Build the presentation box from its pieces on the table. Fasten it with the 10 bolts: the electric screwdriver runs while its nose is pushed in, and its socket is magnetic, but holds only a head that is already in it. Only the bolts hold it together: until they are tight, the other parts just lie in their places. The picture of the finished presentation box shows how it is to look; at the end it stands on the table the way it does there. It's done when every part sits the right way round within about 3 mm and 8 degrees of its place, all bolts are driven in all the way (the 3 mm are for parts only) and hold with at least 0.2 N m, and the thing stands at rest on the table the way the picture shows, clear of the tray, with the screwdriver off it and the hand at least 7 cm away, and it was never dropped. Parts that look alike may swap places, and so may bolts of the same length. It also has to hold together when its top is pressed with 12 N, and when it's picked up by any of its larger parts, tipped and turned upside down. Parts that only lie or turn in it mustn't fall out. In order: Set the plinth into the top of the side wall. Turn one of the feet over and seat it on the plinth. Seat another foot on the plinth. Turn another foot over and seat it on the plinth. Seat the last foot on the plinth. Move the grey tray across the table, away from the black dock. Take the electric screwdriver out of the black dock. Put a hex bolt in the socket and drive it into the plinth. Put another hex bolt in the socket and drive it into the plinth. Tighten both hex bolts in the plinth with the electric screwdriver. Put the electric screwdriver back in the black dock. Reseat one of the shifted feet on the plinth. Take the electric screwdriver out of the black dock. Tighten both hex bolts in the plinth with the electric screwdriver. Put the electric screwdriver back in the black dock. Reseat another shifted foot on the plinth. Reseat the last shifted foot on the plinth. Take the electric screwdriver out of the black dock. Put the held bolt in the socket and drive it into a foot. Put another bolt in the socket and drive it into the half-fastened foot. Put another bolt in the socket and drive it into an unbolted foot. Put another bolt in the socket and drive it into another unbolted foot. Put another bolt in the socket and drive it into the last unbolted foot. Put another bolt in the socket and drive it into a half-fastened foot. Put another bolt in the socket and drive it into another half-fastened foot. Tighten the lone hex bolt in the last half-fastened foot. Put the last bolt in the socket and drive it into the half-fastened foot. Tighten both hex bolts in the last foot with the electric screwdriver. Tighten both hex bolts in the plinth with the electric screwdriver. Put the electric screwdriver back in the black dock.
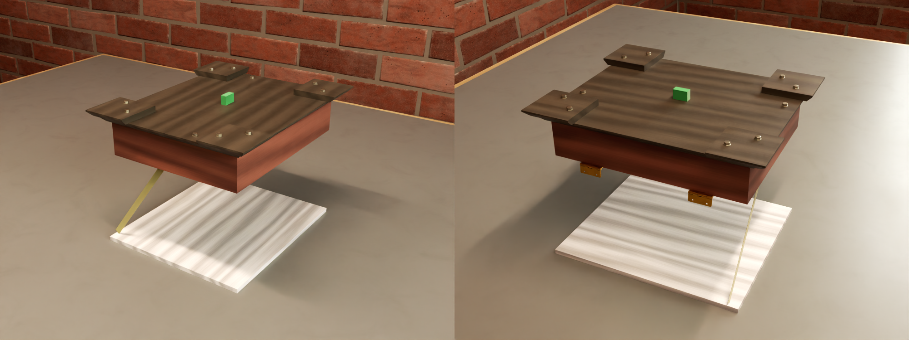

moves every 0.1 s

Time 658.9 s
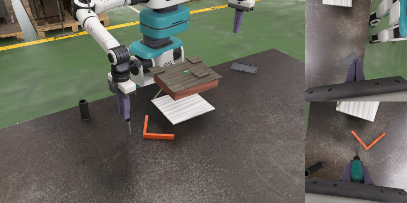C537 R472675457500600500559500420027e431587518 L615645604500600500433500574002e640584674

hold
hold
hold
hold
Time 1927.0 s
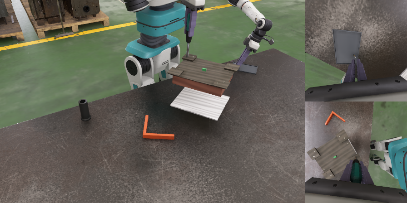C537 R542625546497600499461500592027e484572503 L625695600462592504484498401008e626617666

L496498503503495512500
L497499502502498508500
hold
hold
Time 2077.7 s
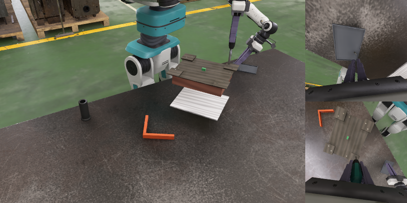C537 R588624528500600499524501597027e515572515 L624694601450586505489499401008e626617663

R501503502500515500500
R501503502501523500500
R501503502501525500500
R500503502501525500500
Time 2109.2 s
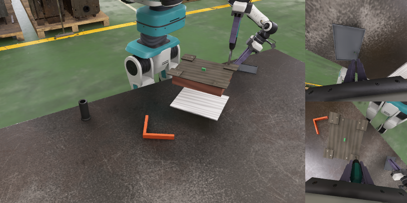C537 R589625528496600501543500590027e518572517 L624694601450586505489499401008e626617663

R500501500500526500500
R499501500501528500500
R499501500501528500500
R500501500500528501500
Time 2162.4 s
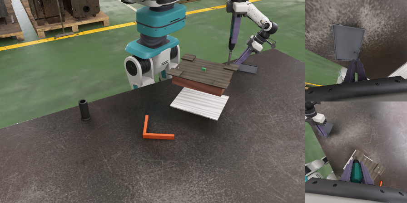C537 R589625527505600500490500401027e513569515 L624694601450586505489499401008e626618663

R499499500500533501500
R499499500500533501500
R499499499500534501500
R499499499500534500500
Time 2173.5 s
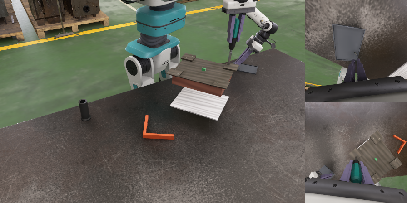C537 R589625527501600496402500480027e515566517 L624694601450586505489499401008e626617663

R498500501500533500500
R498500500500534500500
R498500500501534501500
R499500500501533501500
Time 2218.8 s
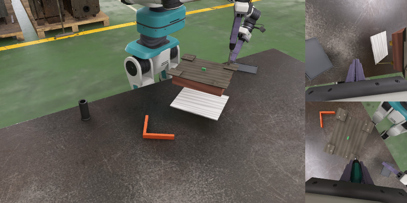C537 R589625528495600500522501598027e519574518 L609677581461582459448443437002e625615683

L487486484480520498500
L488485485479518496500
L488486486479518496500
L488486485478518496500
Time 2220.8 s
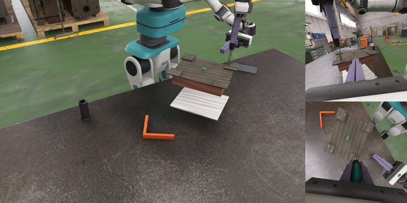C537 R589625528495600500522501598027e519574518 L586650554431514429428500569002e609641673

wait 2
R500499500
R500498500
R501497500
R500494501
R500490501
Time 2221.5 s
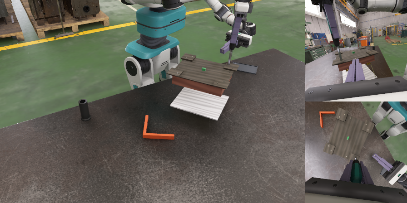C537 R589625528495600501522500598027e519574518 L586650554431514429428500569002e609641673

R500487501
R499488501500502500500e499489502
R499488502500508500500e498484502
R499487504499517500500
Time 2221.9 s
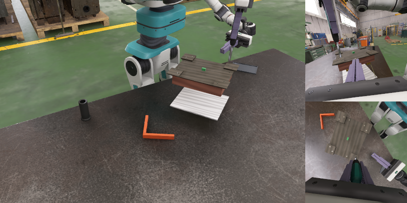C537 R589619529496600501527500596027e519569519 L587650554431514429428500569002e609641673

R499490508499528499500e498489502
R499494511499537499500
R498495511498544499500
R498496512498548499500
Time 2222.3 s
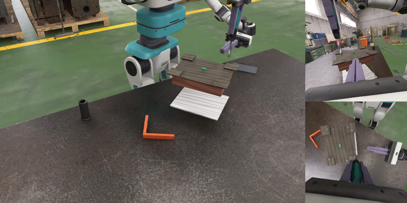C537 R589616533497600500572502569027e518566520 L586650554431514429428500569002e609642673

R498496512499549499500
R498495512499548499500
R498495512499548499500
R498496513499549499500
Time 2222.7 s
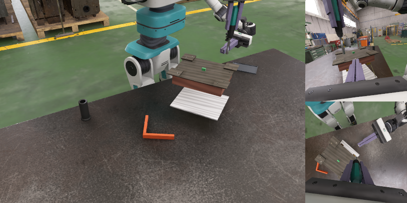C537 R588615538499600499600501502027e517563520 L586650554431514429428500569002e609642673

R498496513500549499500
R499496513500549498500e498489502
R500496512499549498500
R499496512499549498500
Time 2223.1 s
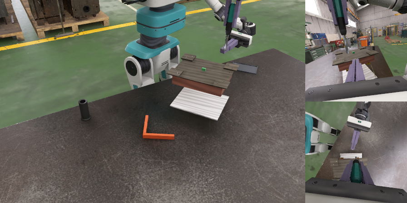C537 R587613543500600498574499433027e517559521 L586650554431514429428500569002e609641673

R499497513500549498500
R498496512501549498500
R498495512501549498500
R497495512500549498500
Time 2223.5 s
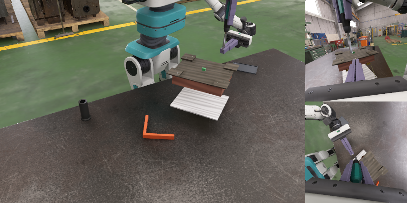C537 R586612548502600498508498400027e516555522 L586650554431514429428500569002e609641673

R497497513500548499500e498485507
R498498512501545499500
R499500510501537498500
R499502507500528498500
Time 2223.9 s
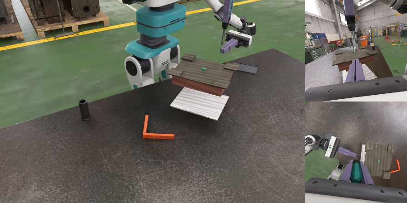C537 R585612554503600497445499416027e515550525 L586650554431514429428500569002e609641673

R499502505500517499500
R500502503501508500500
R500501501
R500500500
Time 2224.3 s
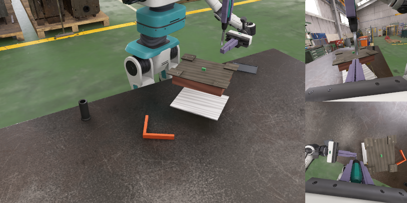C537 R585613555503600498432500427027e515549525 L586650554431514429428500569002e609641673

hold
hold
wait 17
R501501499
R502503498
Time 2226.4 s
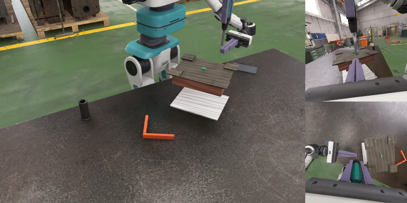C537 R585613555503600498432500427027e515549525 L586650554431514429428500569002e609641673

R503506497
R504507497
R502507499
R501506500
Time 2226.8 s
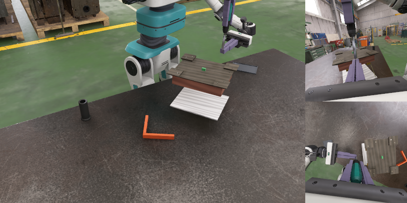C537 R587617554503600498432500427027e516551525 L586650554431514429428500569002e609641673

R500505500
R500505500 L500498500
R500506499
R500505499
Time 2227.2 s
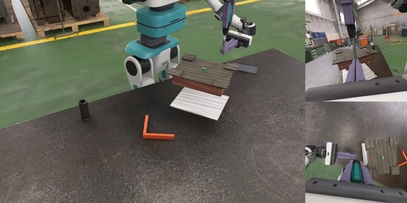C537 R587618554503600498432501427027e517552525 L587651554431515429428500569001e609641674

hold
hold
hold
hold
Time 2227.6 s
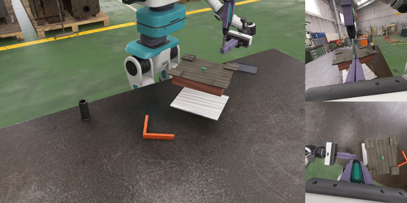C537 R587618554503600498432500427027e517552525 L587650554431515429428500569002e609641673

R500501500
R500499500
R499498500
R499497501
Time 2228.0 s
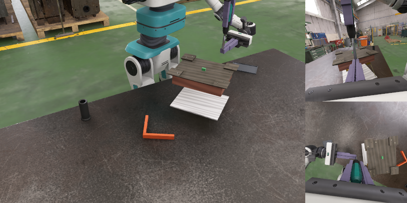C537 R587617553503600497432500427027e516552525 L586650554431514429428500569002e609641673

hold
hold
hold
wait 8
L500501500500500500514
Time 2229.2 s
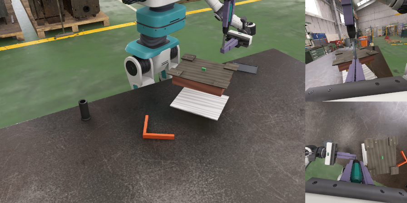C537 R587617554503600497432500427027e516551525 L586650554431514429428500569002e609641673

L500501500500500500511
hold
L500500500
hold
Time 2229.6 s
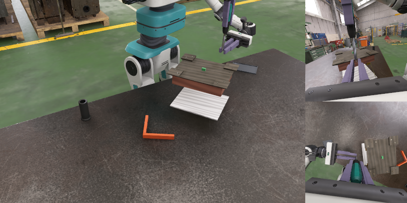C537 R586617554503600498432500427027e516552525 L586650554431514429428500569013e609641673

hold
R500498500 L500500501
R500496500 L501500502
R500493500 L504499506
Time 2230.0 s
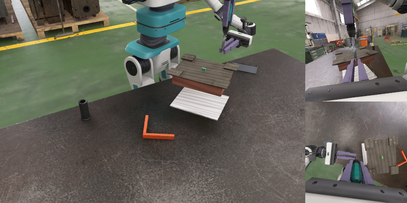C537 R587616554503600498432500427027e516551525 L587650555431514429428500569013e609641674

R500491500 L509499511
R501490499499496500500 L514498516
R501491497499489501500 L517497520
R501494493500480501500 L517497519
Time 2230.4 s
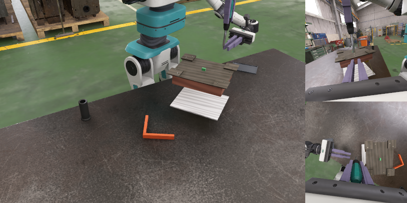C537 R587612553503600497441499419027e516550526 L593649562431514429428500569013e610639679

R501498489500470501500 L513498514500500500500
R502500486500462501500 L508498507
R502501485499457502500 L503499503
R502501485499454502500
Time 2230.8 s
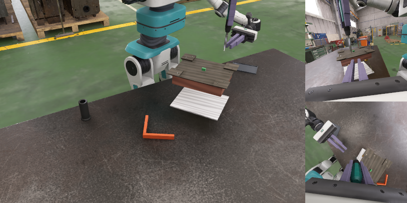C537 R588613546502600498497498400027e517555523 L596648565431514428428500569013e611638681

R503501484500454502500
R504502484500454501500
R503502485500453501500
R503502485500453501500e502506499
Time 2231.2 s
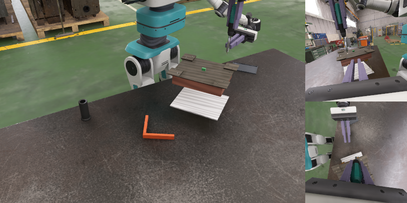C537 R590614539501600499564499423027e518559521 L596648565431514429428500569013e611638681

R503502485500454502500
R503502485500454502500
R504502485501453501500
R503502484501453501500
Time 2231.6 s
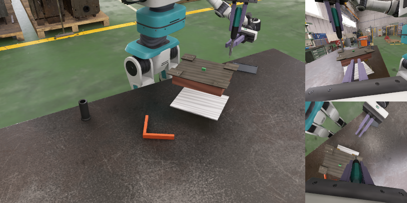C537 R591615533499600500599501483027e519563521 L596648565431514429428500569013e611638681

R502502484501454501500
R503501485501454500500
R503501486501453500500
R503501486501453501500
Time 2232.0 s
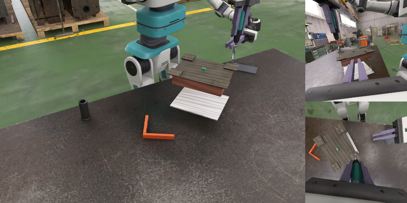C537 R592616526498600501586501552027e520565521 L596648565431514429428500569013e611638681

R503501485501454501500
R503503486501458500500
R502505487501465500500
R501505491501475500500
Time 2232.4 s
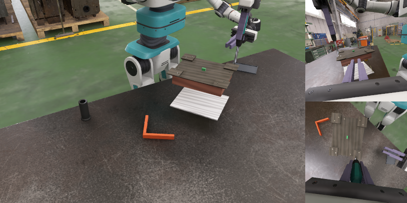C537 R593618520496600502543500590027e523567523 L596648565431514429428500569013e611638681

R500504495500486500500
R500503498500494500500
R500502499500498500500
R500500500
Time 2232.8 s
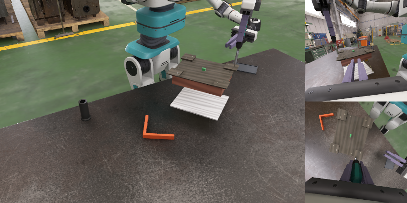C537 R594620519496600501534500594027e523568522 L596648565431514429428500569013e611638681

hold
R500499500500500500500
R500499500
hold
hold
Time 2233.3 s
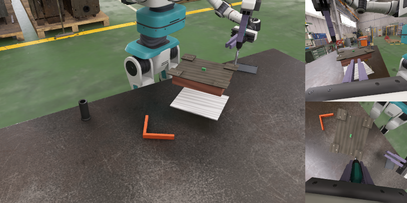C537 R594620519496600501534500594027e523568522 L596648565431514429428500569013e611638681

R499500500
R499501500
R499502500
R499502500
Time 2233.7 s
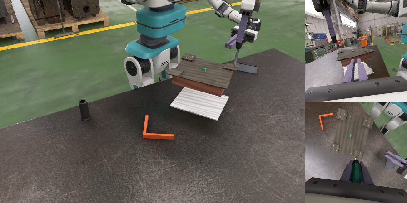C537 R593620519496600501534500594027e522569522 L596648565431514429428500569013e611638681

R499503500
hold
R500501501
hold
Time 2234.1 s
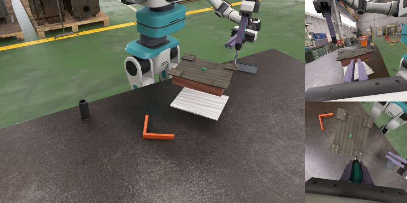C537 R593621519496600501535500594027e522569521 L596648565431514429428500569013e611638681

hold
hold
hold
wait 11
R501500500
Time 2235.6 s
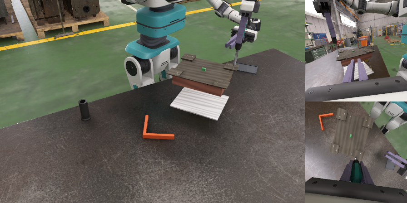C537 R593621519496600501534500594027e522569522 L596648565431514429428500569013e611638681

hold
hold
R500500500
hold
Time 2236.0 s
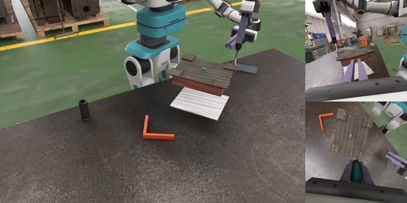C537 R593621519496600501534500594027e522569522 L596648565431514429428500569013e611638681

hold
hold
hold
hold
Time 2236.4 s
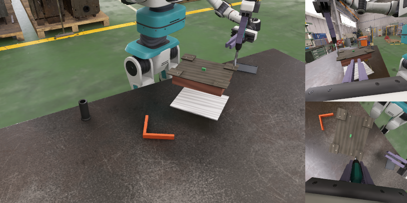C537 R593621519496600501534500594027e522569522 L596648565431514429428500569013e611638681

hold
hold
hold
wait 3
R500499500
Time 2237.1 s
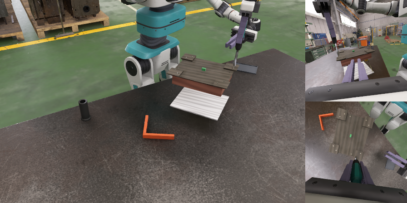C537 R593621519496600501534500594027e522569522 L596648565431514429428500569013e611638681

R499498500
R498497501
R497496502
R497497502
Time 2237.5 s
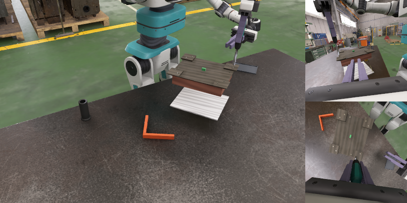C537 R592621520496600501534500594027e521569521 L596648565431514429428500569013e611638681

R497498501
hold
hold
R500500500
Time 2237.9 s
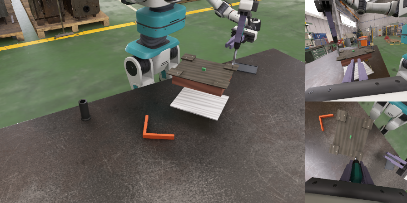C537 R592621520496600501534500594027e521569520 L596648565431514429428500569013e611638681

R500501500
R500502500
R500503500
hold
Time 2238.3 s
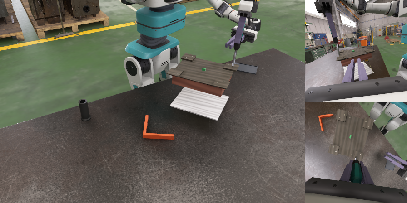C537 R592622520496600501534500594027e521570520 L596648565431514429428500569013e611638681

R500501501
hold
hold
R500499500
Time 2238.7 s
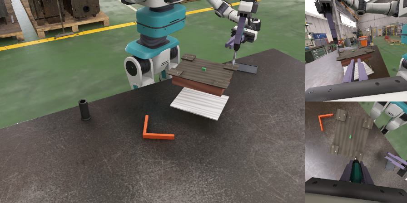C537 R592622520496600501534500594027e521570520 L596648565431514429428500569013e611638681

hold
hold
hold
R501500500
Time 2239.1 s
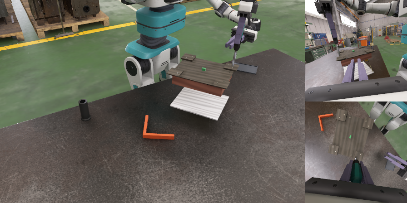C537 R592622520496600501534500594027e520570520 L596648565431514429428500569013e611638681

R501502500
R500505500
R500506500
R501505500500499499500
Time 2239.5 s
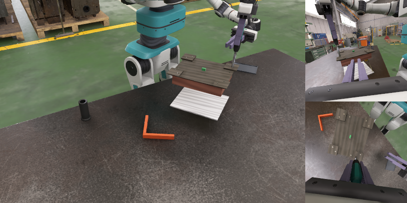C537 R592624520496600501534500594027e521571520 L596648565431514429428500569013e611638681

R501506500500498499500
R501505500500498500500
R501504500500498500500
R501504501500497499500
